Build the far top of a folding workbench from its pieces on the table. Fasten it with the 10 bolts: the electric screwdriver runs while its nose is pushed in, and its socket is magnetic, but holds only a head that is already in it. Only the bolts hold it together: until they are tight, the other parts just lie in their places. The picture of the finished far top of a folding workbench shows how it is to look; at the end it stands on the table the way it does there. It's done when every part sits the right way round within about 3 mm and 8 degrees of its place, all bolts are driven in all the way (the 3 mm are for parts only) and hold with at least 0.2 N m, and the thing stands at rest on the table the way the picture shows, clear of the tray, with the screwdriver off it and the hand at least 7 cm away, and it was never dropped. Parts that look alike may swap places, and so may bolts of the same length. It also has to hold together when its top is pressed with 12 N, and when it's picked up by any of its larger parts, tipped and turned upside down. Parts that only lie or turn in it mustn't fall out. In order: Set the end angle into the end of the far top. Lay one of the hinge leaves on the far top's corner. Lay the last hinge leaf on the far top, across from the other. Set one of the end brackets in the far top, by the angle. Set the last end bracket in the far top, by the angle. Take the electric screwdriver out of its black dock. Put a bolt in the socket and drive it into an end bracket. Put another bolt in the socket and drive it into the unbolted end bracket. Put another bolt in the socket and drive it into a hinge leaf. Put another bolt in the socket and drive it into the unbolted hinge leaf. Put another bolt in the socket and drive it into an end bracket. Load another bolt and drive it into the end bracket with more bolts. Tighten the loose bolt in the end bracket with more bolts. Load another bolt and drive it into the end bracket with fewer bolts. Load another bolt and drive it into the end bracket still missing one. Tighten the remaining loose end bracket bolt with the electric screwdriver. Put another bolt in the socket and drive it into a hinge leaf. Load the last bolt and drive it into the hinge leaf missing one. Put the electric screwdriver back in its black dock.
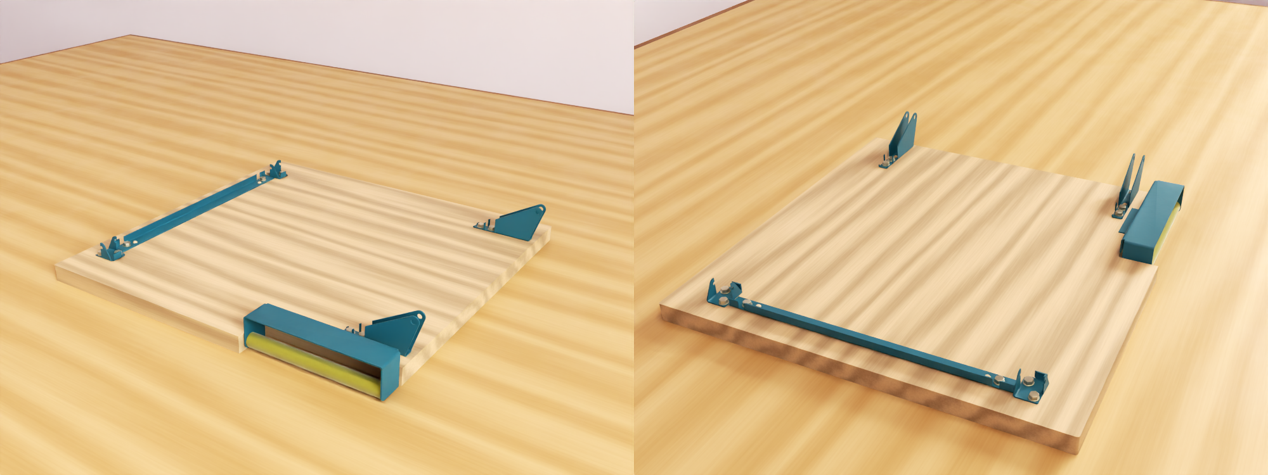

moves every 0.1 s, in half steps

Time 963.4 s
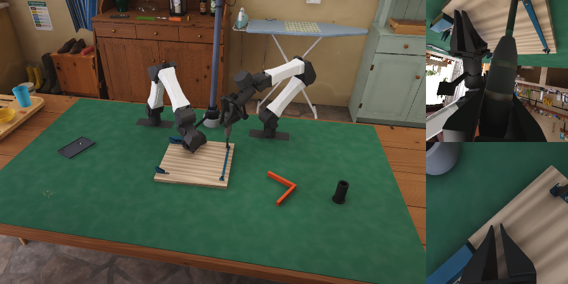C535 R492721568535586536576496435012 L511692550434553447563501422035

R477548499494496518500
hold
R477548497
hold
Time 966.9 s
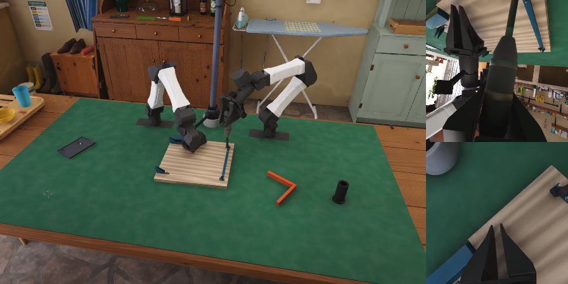C535 R492721568535586536576496435012 L510689550437550441569503428035

L479420486488496521500
L488440490493498514500
L490454494496498509500
hold
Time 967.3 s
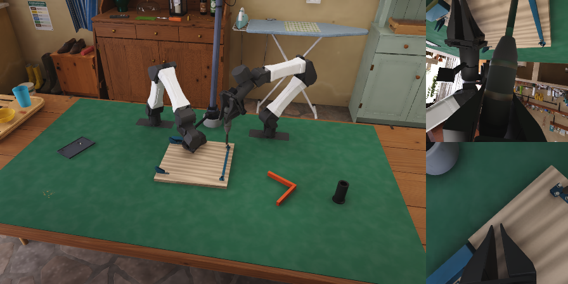C535 R492721568535586536576496435012 L510685550437551441570502428035

L486458491493498514500
hold
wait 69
R484536500495498513500 L481454486496496511500
R490520500497500507500 L479452480503490503500
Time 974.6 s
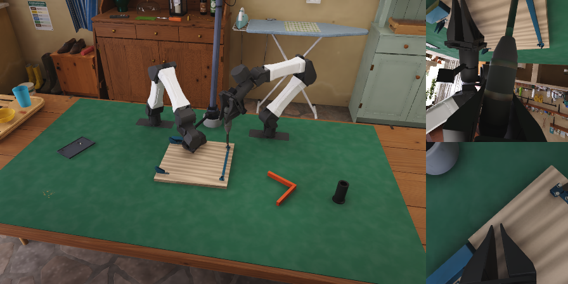C535 R492721568535586536576496435012 L511685549439553441570502429035

R496506501499500504500 L474450477510486498500
R500496500498500500500 L474452473513484493500
R502488500498500500500 L476466473511486495500
R502478500 L478482476506492501500
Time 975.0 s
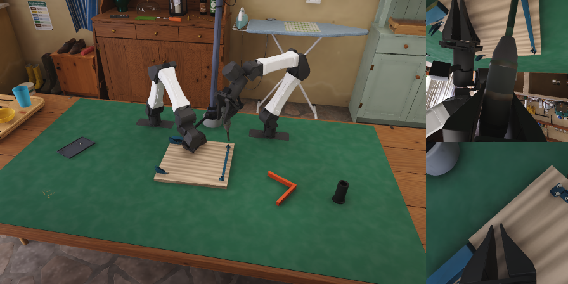C535 R492720569535586537576497435012 L509684547450566443576500435035

R503462493498504498500 L485494479
R507448484499510496500 L487492480
R516450472504524489500 L489492480
R523464456508540482500 L488490482
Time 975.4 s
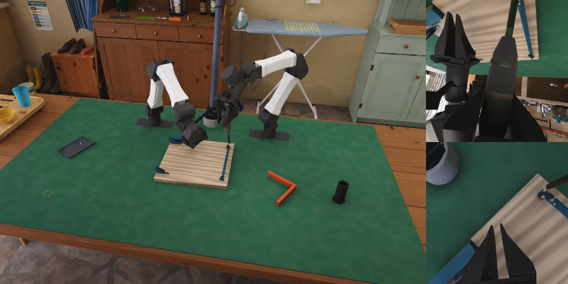C535 R493713566541584535570495429012 L510688545452568444576501435035

R526476441515556474500 L486484485
R526484431520564471500
R519490438523556473500
R512496452520542479500
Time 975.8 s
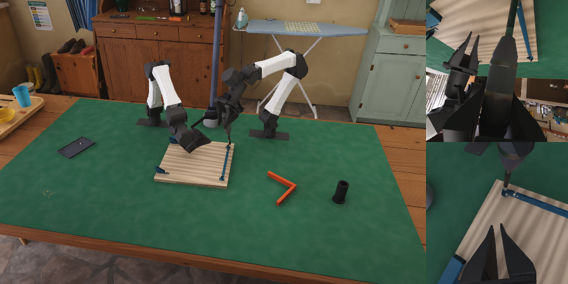C535 R497711555564573525541495409012 L510689545452568445576501435035

R506498472513526487500
hold
hold
hold
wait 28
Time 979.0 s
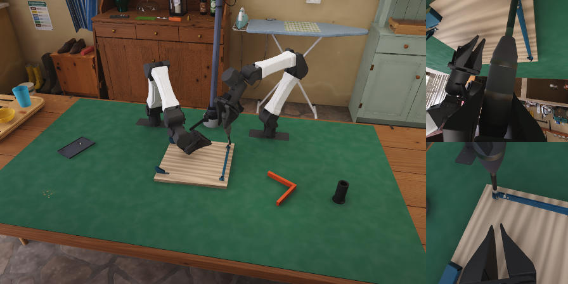C535 R498711552569569523534497406012 L510689545452568445576501435035

L482474485
L481484486492500512500
L481492486
L481490486492498510500
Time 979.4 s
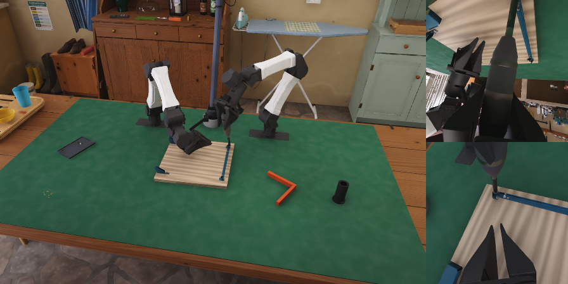C535 R498711552569569523534497406012 L510691545452568445576501435035

L482484485
L485480487
L488480492494500510500
L495484495495500507500
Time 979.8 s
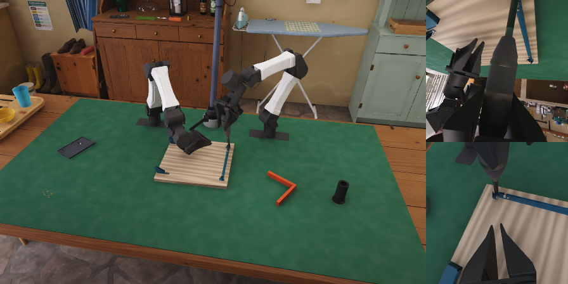C535 R498711552569569523534497406012 L510692545452568444576501436035

L496488501497502507500
L497490503
L497490503499502504500
L498494502
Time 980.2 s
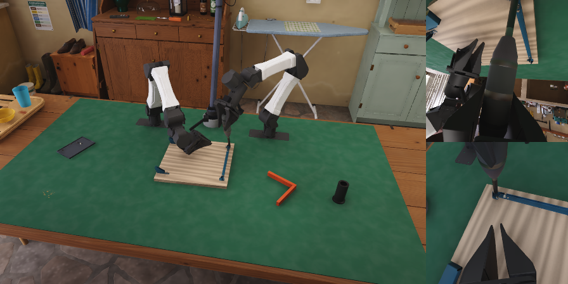C535 R498711552569569523534497406012 L510692546451568445576501435035

L504492509495502507500
L514490519487500513500
L521486528480498519500
L525488531476498522500
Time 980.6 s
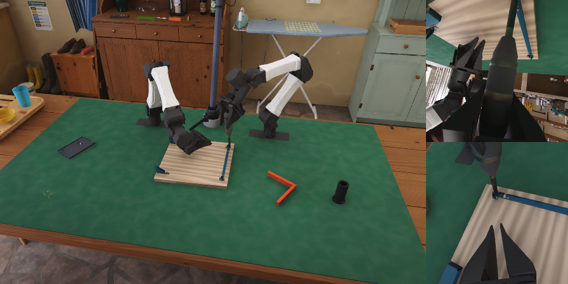C535 R498711552569569523534497406012 L512691548447559439576501435035

L522490528480500521500
L514494519
hold
hold
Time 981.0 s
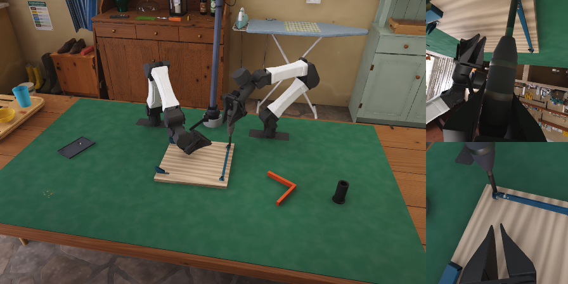C535 R498711552569569523534497406012 L515690551443551435576502435035

L501500504500500502500
hold
hold
hold
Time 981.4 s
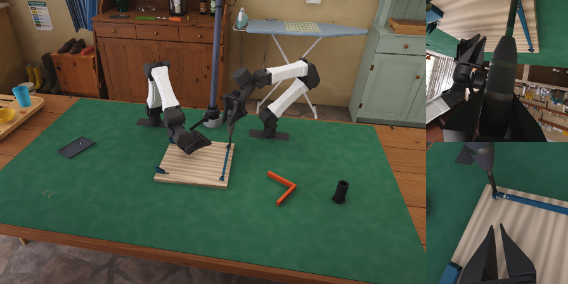C535 R498711552569569523534497406012 L515690551443550435576502435035

hold
hold
hold
hold
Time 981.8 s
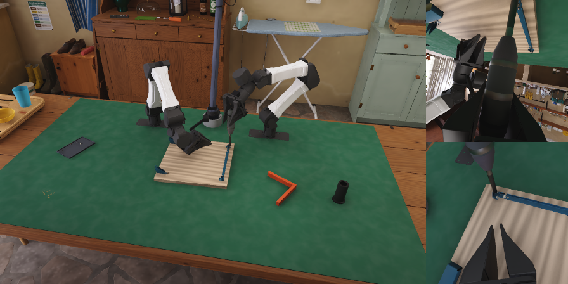C535 R498711552569569523534497406012 L515690551443550435576502435035

hold
hold
hold
hold
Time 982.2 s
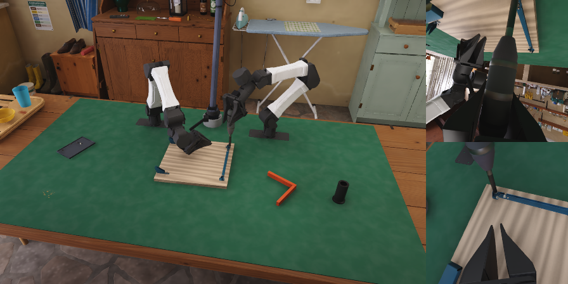C535 R498711552569569523534497406012 L515690551443550435576502435035

hold
hold
hold
hold
